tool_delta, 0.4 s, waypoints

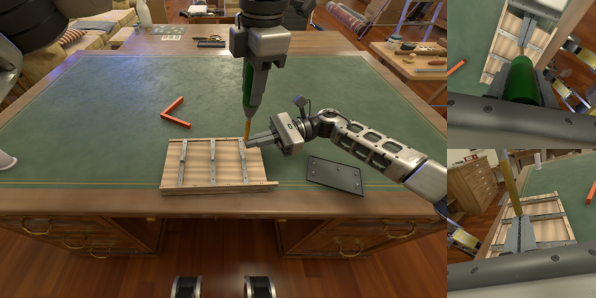R 68 363 326, -97 16 -18, -18 0 98, 2. L 56 210 324, 0 100 0, 25 0 -97, 38. Base. Head 0 50. Camera 465, 0 77 64, 100 0 0

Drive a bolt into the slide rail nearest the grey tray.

R501500500500500500499 L499500500500501536462 E500500
